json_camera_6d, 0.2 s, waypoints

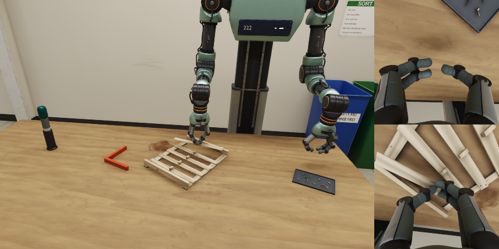R 52 75 1100, -3 90 44, -98 5 -17, 0, tips 0 -9 145, 12 5 146, -12 9 146. L 558 119 1041, -7 86 51, -100 -7 -2, 16, tips 0 17 130, 12 -16 131, -12 -16 130. Base. Camera 605, 1 -90 -43
{"right": {"position": [0.052, 0.075, 1.100], "rotation": [0.173, 0.435, -0.883, -0.984, 0.050, -0.168], "gripper": 0.000, "thumb": [0.000, -0.009, 0.145], "index": [0.012, 0.005, 0.146], "middle": [-0.012, 0.009, 0.146]}, "left": {"position": [0.558, 0.119, 1.041], "rotation": [-0.018, 0.505, -0.863, -0.998, -0.066, -0.018], "gripper": 0.016, "thumb": [0.000, 0.017, 0.130], "index": [0.012, -0.016, 0.131], "middle": [-0.012, -0.016, 0.130]}, "base": [0.000, 0.000, 0.000]}

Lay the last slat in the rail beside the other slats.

{"right": {"position": [0.067, 0.084, 1.113], "rotation": [-0.048, 0.445, -0.894, -0.999, -0.043, 0.032], "gripper": 0.000, "thumb": [0.000, -0.005, 0.143], "index": [0.012, 0.005, 0.146], "middle": [-0.012, 0.002, 0.144]}, "left": {"position": [0.557, 0.119, 1.040], "rotation": [-0.018, 0.505, -0.863, -0.998, -0.067, -0.019], "gripper": 0.016, "thumb": [0.000, 0.017, 0.130], "index": [0.012, -0.016, 0.131], "middle": [-0.012, -0.016, 0.130]}, "base": [0.000, 0.000, 0.000]}
